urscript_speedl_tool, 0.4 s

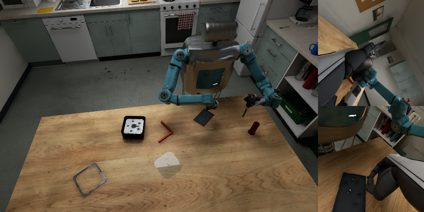R 351 1047 892, -13 98 15, 92 7 38, 0, tips 18 41 106, 19 54 107, 6 45 63. L 498 805 810, -79 -32 52, 58 -12 81, 0, tips 65 -96 78, 20 -30 72, 5 -30 63. Base. Camera 1902, -2 75 67, 100 3 0

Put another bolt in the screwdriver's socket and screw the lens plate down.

speedl(in_tool([0.000, 0.000, 0.000, 0.00, 0.00, 0.00]), a=5) # right
rq_move(255) # right
set_thumb([0.000, 0.000, 0.000]) # right
set_index([0.000, 0.000, 0.000]) # right
set_middle([0.000, 0.000, 0.000]) # right
speedl(in_tool([0.000, 0.000, 0.000, 0.00, 0.00, 0.00]), a=5) # left
rq_move(255) # left
set_thumb([0.000, 0.000, 0.000]) # left
set_index([0.000, 0.000, 0.000]) # left
set_middle([0.000, 0.000, 0.000]) # left
set_base([0.001, -0.023, -0.018])
